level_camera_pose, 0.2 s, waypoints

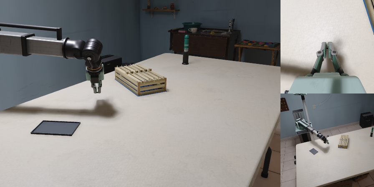R -197 394 1120, -5 87 50, 100 0 10, 6. Base. Camera 449, 0 35 94, 100 1 0
R451598530495587550600500510006 B500500500

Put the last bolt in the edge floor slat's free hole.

R453598538512587549597500476000
